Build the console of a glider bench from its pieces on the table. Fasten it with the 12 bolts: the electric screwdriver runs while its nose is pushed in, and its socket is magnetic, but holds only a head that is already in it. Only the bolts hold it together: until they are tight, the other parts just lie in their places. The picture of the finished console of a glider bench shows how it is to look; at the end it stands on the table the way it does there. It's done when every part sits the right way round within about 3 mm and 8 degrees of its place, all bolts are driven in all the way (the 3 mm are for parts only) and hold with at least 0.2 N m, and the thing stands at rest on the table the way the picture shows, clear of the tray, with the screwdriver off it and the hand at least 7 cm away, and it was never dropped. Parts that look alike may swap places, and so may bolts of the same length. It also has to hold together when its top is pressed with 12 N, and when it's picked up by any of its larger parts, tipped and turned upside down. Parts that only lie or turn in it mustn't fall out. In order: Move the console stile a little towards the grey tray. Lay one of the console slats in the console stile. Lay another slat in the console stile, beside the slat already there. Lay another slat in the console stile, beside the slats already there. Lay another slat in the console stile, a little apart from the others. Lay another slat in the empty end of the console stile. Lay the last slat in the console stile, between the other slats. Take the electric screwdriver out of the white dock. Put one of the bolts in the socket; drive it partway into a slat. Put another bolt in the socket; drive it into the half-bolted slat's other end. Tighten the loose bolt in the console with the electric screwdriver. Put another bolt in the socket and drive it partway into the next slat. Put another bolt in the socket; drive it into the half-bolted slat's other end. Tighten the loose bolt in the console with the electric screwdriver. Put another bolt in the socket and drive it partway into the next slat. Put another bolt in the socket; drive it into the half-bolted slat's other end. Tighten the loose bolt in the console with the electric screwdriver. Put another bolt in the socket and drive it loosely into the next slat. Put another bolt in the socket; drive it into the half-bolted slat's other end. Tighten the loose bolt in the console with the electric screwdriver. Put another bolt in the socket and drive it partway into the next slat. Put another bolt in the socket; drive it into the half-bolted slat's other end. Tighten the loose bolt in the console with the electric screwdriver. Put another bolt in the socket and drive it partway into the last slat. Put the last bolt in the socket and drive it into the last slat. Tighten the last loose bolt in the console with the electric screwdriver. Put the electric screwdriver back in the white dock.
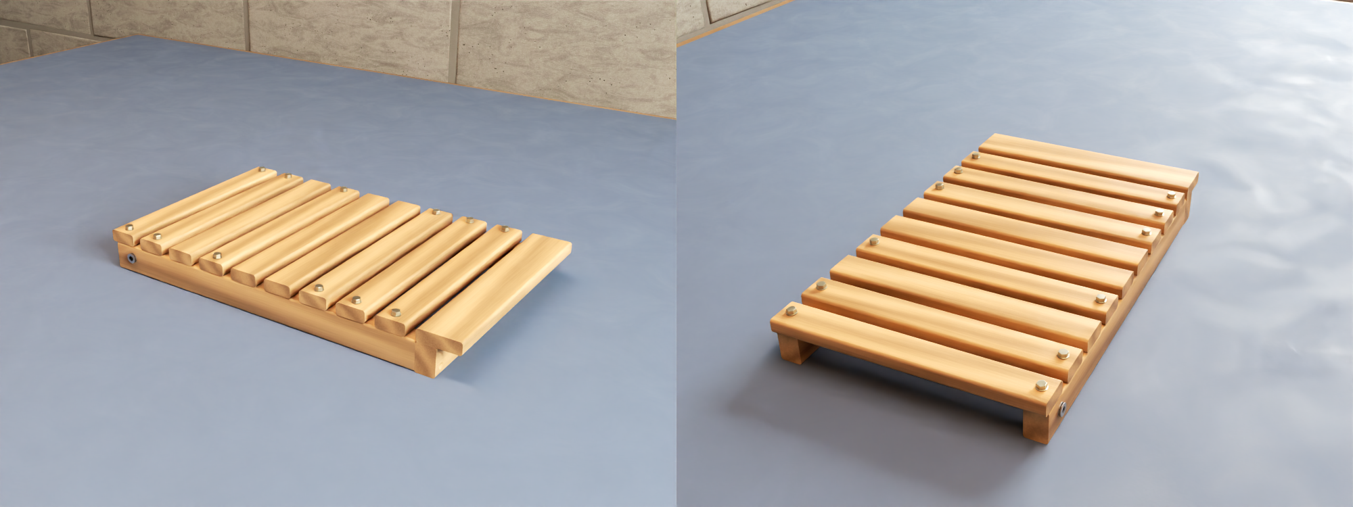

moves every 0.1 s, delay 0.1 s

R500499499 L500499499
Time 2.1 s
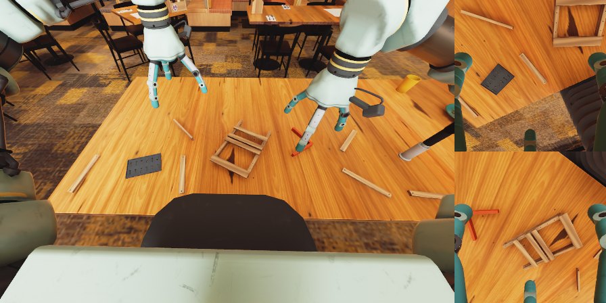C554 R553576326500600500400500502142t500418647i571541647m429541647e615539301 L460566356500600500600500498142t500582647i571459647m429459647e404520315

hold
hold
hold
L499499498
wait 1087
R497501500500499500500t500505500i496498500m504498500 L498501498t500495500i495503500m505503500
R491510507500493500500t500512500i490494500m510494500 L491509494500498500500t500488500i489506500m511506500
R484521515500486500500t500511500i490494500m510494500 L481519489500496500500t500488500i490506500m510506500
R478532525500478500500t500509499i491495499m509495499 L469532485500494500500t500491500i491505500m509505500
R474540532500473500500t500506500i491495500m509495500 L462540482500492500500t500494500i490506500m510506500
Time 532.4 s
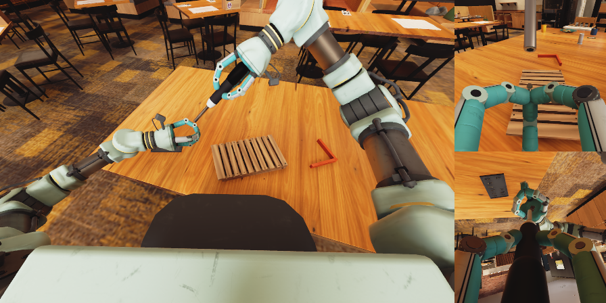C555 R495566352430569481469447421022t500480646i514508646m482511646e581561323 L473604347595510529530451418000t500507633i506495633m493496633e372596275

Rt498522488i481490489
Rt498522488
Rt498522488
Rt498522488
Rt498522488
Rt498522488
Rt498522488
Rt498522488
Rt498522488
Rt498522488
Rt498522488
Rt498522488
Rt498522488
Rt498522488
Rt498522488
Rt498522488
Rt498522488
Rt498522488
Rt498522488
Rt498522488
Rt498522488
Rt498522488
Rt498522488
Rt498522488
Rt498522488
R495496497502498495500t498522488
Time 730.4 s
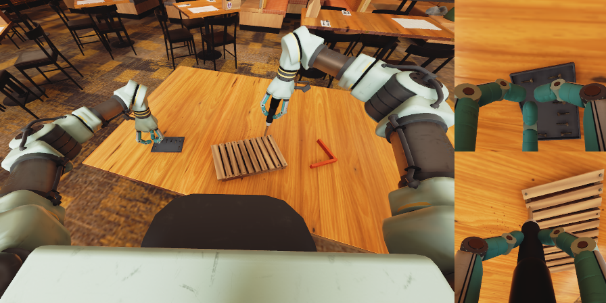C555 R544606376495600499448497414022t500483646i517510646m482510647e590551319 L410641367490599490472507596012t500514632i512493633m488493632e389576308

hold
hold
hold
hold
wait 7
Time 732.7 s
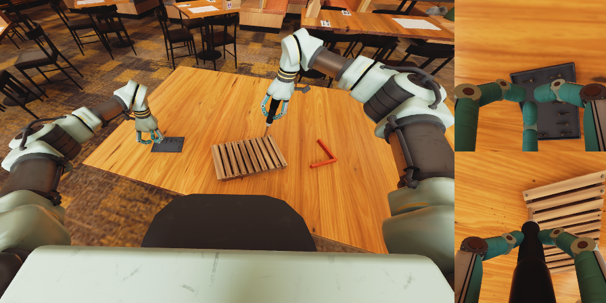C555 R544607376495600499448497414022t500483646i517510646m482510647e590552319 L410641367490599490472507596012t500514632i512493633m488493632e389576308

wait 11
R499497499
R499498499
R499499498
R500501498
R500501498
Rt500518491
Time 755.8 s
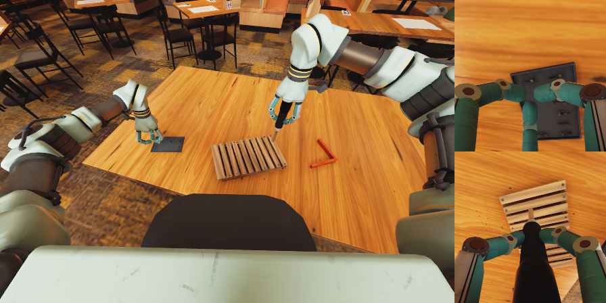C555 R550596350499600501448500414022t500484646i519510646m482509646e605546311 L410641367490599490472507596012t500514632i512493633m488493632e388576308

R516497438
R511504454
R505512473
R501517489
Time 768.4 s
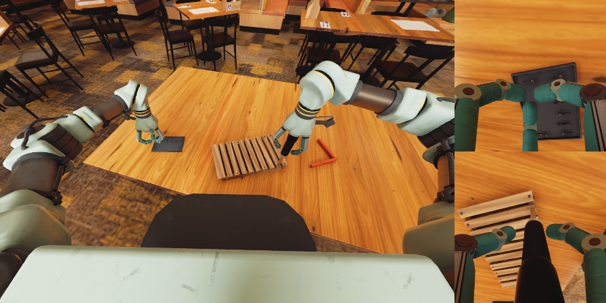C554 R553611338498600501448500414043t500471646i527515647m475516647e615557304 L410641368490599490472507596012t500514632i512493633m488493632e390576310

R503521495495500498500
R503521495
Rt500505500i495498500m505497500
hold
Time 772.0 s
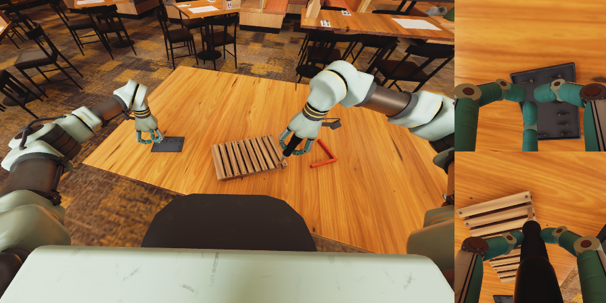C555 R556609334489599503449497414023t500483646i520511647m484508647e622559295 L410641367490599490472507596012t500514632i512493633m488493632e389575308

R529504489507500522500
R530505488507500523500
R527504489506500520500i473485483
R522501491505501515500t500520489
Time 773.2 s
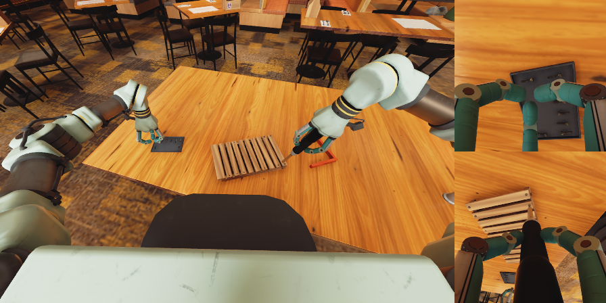C555 R559600333483598505449495414022t500483646i520511647m484508647e625557290 L410641367490599490472507596012t500514632i512493633m488493632e388576308

R472489507495500481500
R483493504
hold
hold
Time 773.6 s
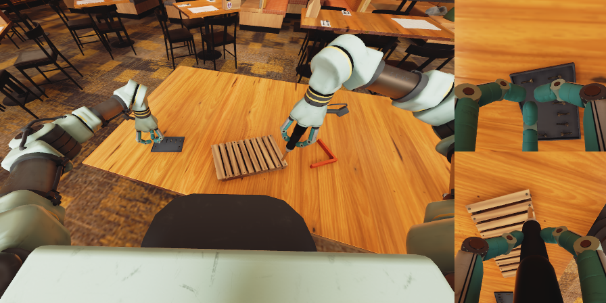C555 R553598335500600500448500415022t500483646i520511647m484508647e615550303 L410641367490599490472507596012t500514632i512493633m488493632e389576308

R501498498500500500500m527487482
hold
hold
hold
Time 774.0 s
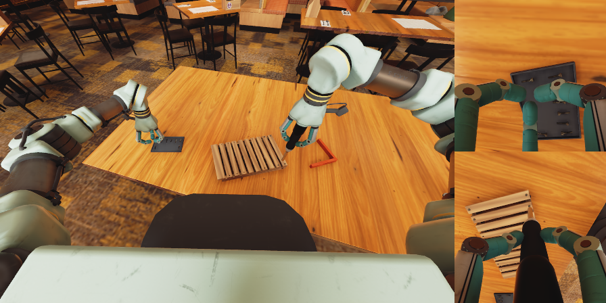C555 R553598335500600500448500415022t500483646i520511647m484508647e615550303 L410641367490599490472507596012t500514632i512493633m488493632e388576308

hold
R500498499
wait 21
Rm527488483
hold
hold
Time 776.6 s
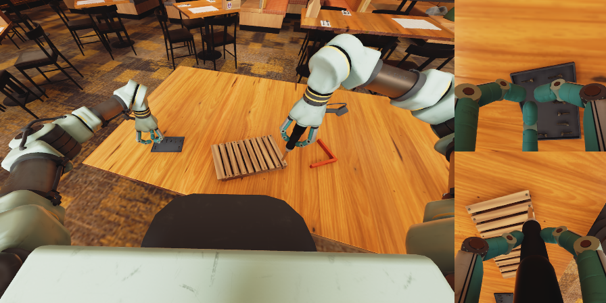C555 R553598335500600500448500415022t500483646i520511647m484508647e615550303 L410641367490599490472507596012t500514632i512493633m488493632e389576308

hold
Ri472485482
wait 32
Rt501520489
Rt501520489
Rt501520489
Rt501520489
Rt501520489
Rt501520489
Rt501520489
Rt501520489
Rt501520489
Rt501520489
Rt501520489
Rt501520489
Rt501520489
Rt501520489
Rt501520489
Rt501520489
Rt501520489
Rt501520489
Rt501520489
Rt501520489
Rt501520489
Rt501520489
Rt501520489
Rt501520489
Rt501520489
Rt501520489
Rt501520489
Rt501520489
Rt501520489
Rt501520489
Rt501520489
Rt501520489
Rt501520489
Rt501520489
Rt501520489
Rt501520489
Rt501520489
Rt501520489
Rt501520489
Rt501520489
Rt501520489
Rt501520489
Rt501520489
Rt501520489
Rt501520489
Rt501520489
Rt501520489
Rt501520489
Rt501520489
Rt501520489
Rt501520489
Rt501520489
Rt501520489
Rt501520489
Rt501520489
Rt501520489
Rt501520489
Rt501520489
Rt501520489
Rt501520489i471485482
Rt501520489
Rt501520489
Rt501520489
Rt501520489
Rt501520489
Rt501520489
Rt501520489
Rt501520489m527488484
Rt501520489
Rt501520488i471484481
Rt501520489m527488483
Rt501520489
Rt501520489
Rt501520489
Rt501520489
Rt501520489
Rt501520489
Rt501520489 L500503498
Rt501520489 L499512497501500500500
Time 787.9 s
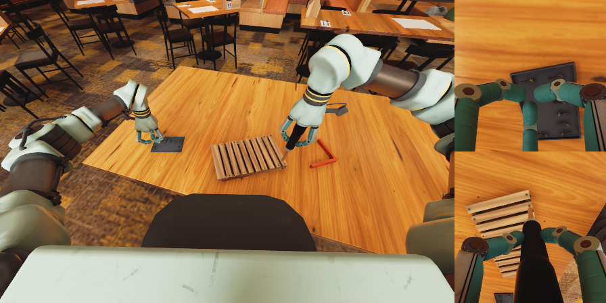C555 R553598335500600500448500415022t500483646i520511647m484508647e615550303 L410641367490599490472507596012t500514632i512493633m488493632e389576308

Rt501520489 L498520496
Rt501520489 L498522496
Rt501520489 L499519497
Rt501520489 L500514497
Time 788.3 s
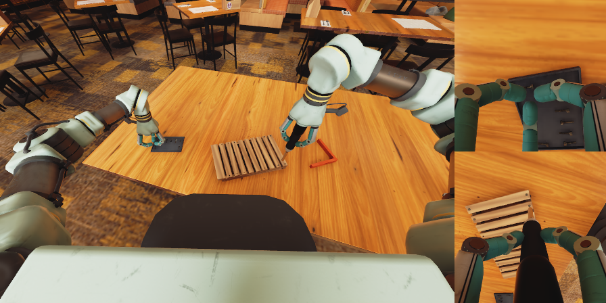C555 R553598335500600500448500415022t500483646i520511647m484508647e615550303 L409648366490599490472507596012t500514632i512493633m488493632e389580307

Rt501520489 L501510497
Rt501519489 L501507498
Rt501519489 L501506498
Rt501520489
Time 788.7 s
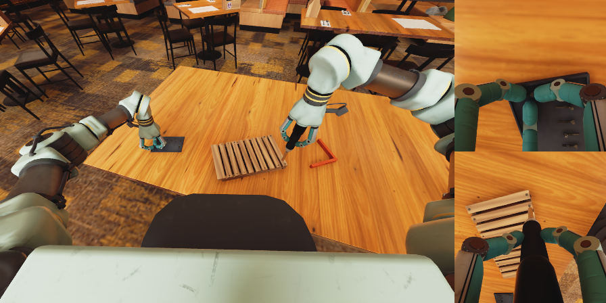C555 R553598335500600500448500415022t500483646i520511647m484508647e615550303 L409651366490599490472507596011t500514632i512493632m488493632e389581307

Rt501520489
Rt501519489 Lm499500501
Rt501519489 Lt500495501i497502501m503502501
Rt501519489
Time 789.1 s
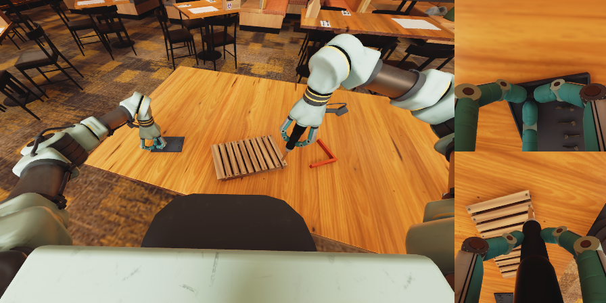C554 R553598335500600500448500415022t500483646i520511647m484508647e614550303 L409651366490599491472506596007t500511632i511494633m490494632e389581307

Rt501519489 Li496502501m504502501
Rt501519489 L499502498t500496501i495503500m503502501
Rt501519489 Lt500496501i499500500m499500501
Rt501519489 Lt500499499i497501497m501501498
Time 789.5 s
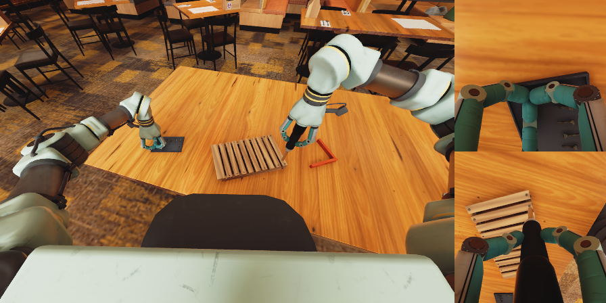C554 R553598335500600500448500415022t500483646i520511647m484508647e614550303 L409651367490599491472506596001t500507633i508495634m492495633e389581307

Rt501519489m526488483 Lt500499497i495503495m504503496
Rt501519489
Rt501519489 L500497498
Rt501519489 L500488498t500498499i495503497m505503498
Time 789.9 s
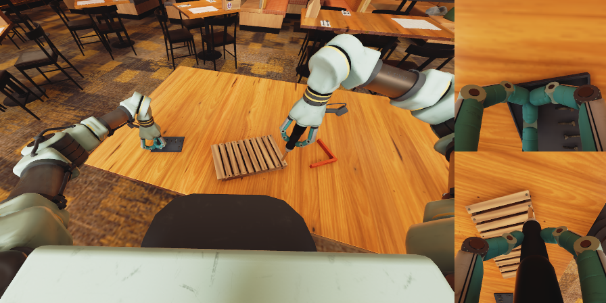C554 R553598335500600500448500415022t500483646i520511647m484508647e614550303 L409651366490599491472506596001t500508631i508496632m492496631e389582307

Rt501519489 L500480498t500497498m506503497
Rt501519489 L499475499t500496498i494503496
Rt501519489 L499478499
Rt501519489 L499485499
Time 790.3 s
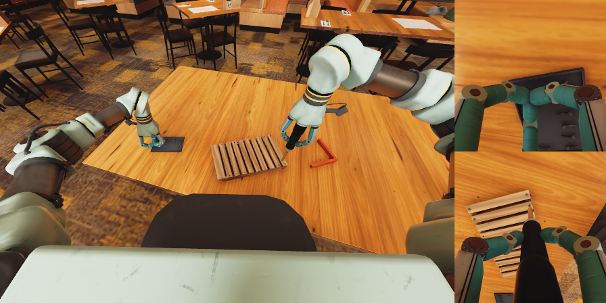C555 R553598335500600500448500415022t500483646i520511647m484508647e615550303 L409645366490599491472506596000t500507631i507496632m494497631e388578307

Rt501519489
Rt501519489
Rt501519489
Rt501519489
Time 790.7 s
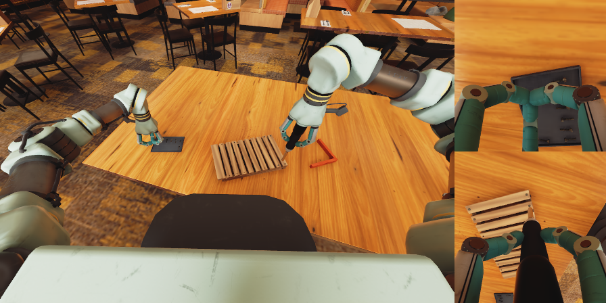C555 R553598335500600500448500415022t500483646i520511647m484508647e615550303 L409644366490599490472507596000t500507631i507496632m494497631e388577307

Rt501519489 Li495502497m504501498
Rt501519489
Rt501519489 Lt500499499i497502497m503501498
Rt501519489 Li497501498m502500499
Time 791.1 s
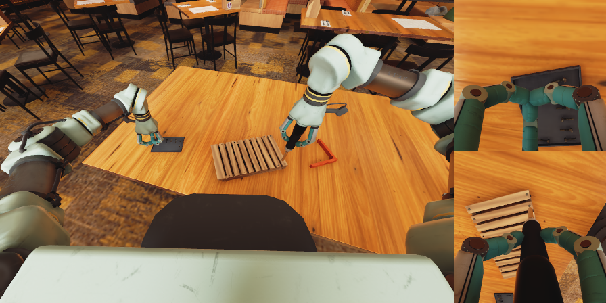C555 R553598335500600500448500415022t500483646i520511647m484508647e615550303 L409644366490599490472507596000t500506631i507496632m494497631e388577307

Rt501519489
Rt501519489
Rt501519489
Rt501519489
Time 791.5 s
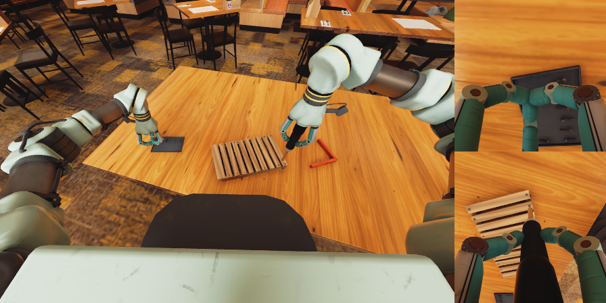C555 R553598335500600500448500415022t500483646i520511647m484508647e615550303 L409644366490599490472507596000t500507631i507496632m494496631e388577307

Rt501519489
Rt501519489
Rt501519489
Rt501519489
Rt501519489 L503499497500501500500
Rt501519489 L513499489501506499500
Rt501519489 L525499480502513497500
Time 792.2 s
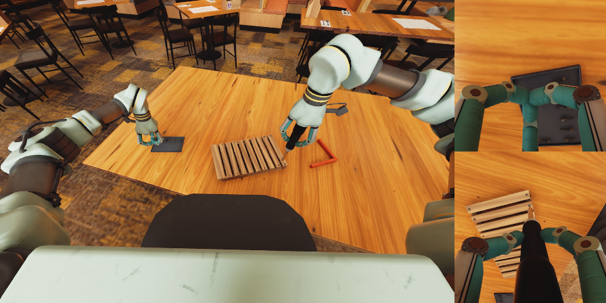C555 R553598335500600500448500415022t500483646i520511647m484508647e615550303 L410644365490599491474507596000t500507631i507496632m494496631e387577306

Rt501519489 L538500470502520496500i497502497
Rt501519489 L547499464502524495500
Rt501519489 L553499462502527495500e498512494
Rt501519489 L554498464503528494500
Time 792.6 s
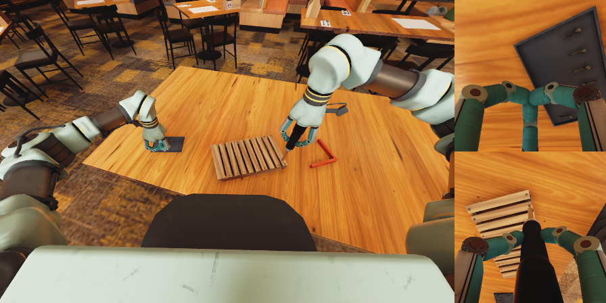C554 R553598335500600500448500415022t500483646i520511647m484508647e615550303 L425644355493600496499504600000t500507631i507496632m494496631e384579303

R500498499t501519489 L552500466502527494500
Rt501519489 L548502467502526494500
Rt501519489 L539508473502521495500
Rt501519489 L529513480501515497500
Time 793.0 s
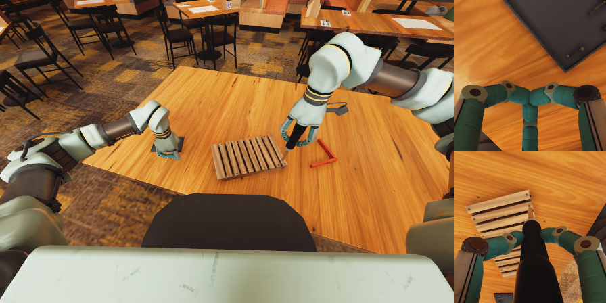C554 R553598335500600500448500415022t500483646i520511647m484508647e614550303 L441644345499600500529501596000t500507631i507496632m494496631e385583303

Rt501519489 L517517489500509498500
Rt501519489 L508517495500504499500t500499500i498501499m501500500
Rt501519489 L502512498t500499500i499500500
Rt501519489 Lt500501500i501500500m499500500
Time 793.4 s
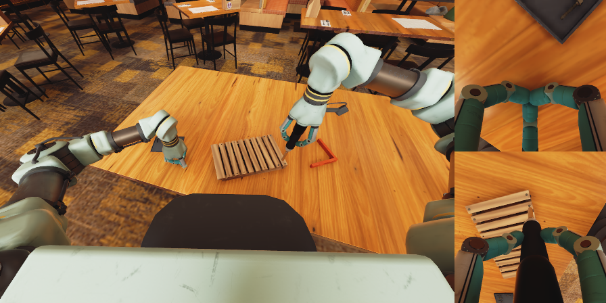C554 R553598335500600500448500415022t500483646i520511647m484508647e614550303 L445650342500600500536500593000t500507631i508496632m494496631e387586303

Rt501519489 Lt500503500i502499500m498499500
Rt501519489 Lt500504500i503498500m497498500
Rt501519489 Lt500505500i504497500m496497500
Rt501519489i470484480 Lt500505501m496497501
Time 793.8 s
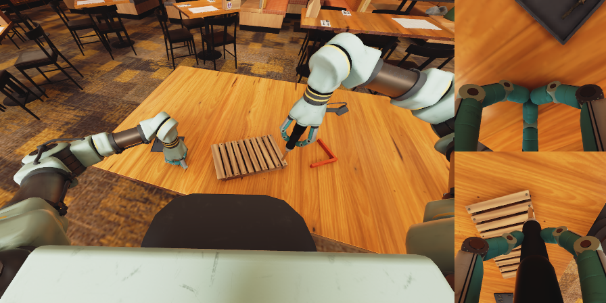C554 R553598335500600500448500415022t500483646i520511647m484508647e614550303 L445651342500600500536500593008t500512631i511494632m491494631e387587302

Rt501519489 Lm496498501
Rt501519490 L499499498t500502501m497499501
Rt501519490i471484481 Li501499500
Rt501519490 Lt500501500
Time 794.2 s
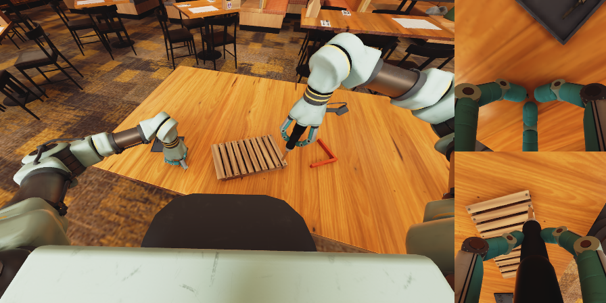C554 R553598335500600500448500415022t500483646i520511647m484508647e614550303 L445651342500600500536500593013t500514632i513493633m487493632e387587302

Rt501519490 L500499499m500500501
Rt501519489i470484480 L500497499500501500500
Rt501519489 L501490499500503500500
Rt501519490m526489484 L501484499500509500500
Rt501519490i471484481 L500483497500525500500
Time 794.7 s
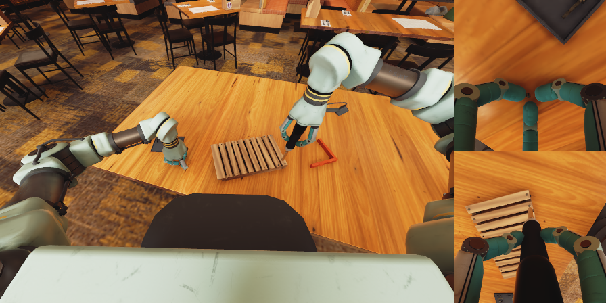C554 R553598335500600500448500415022t500483646i520511647m484508647e614550303 L445649342500600500540500592014t500515632i513492633m487493633e387585303

Rt501519490 L499486495500541500500
Rt501519490 L498489492500552500500
Rt501519489 L497490491500556500500
Rt501519489 L497490491500557500500
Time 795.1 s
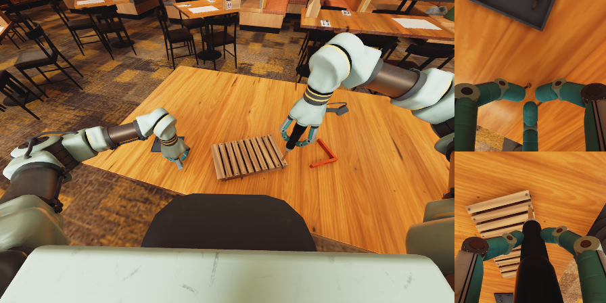C554 R553598335500600500448500415022t500483646i520511647m484508647e614550303 L445645340500600500580500560014t500515632i513492633m487493633e385579304

Rt501519489 L498491492500553500500
Rt501519490 L498493494500537500500
Rt502519490
Rt502519490m526488484
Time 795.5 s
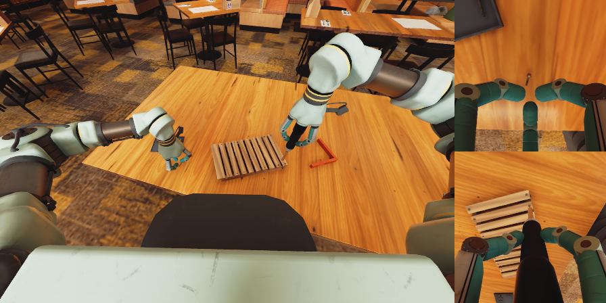C554 R553598335500600500448500415022t500483646i520511647m484508647e614550303 L444643339500600500598500518014t500515632i513492633m487493633e384574305

Rt502519490
Rt502519490
Rt502519489i470484480
Rt502519489
Rt502519490
Rt502519490
Rt502519490i471485481
Rt502519490
Rt502519490
Rt502519489i470484480
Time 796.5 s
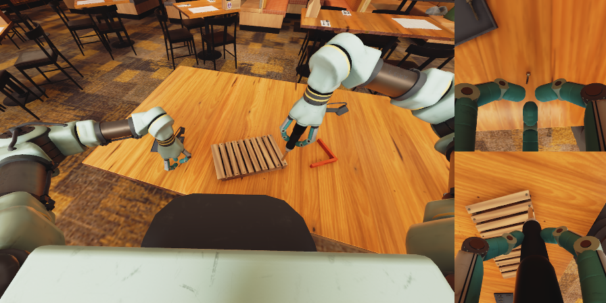C554 R553598335500600500448500415022t500483646i520511647m484508647e614550303 L444643339500600500599500515014t500515632i513492633m487493633e383573305

Rt502519489
Rt502519490
Rt502519490i471484481
Rt502519490
Rt502519490
Rt502519490
Rt502519490 L500499499
Rt502519490 L498507499500506499500
Rt502519489i470484480 L495517498500513499500
Rt502519489 L494523498500515500500
Rt502519490 L496521498
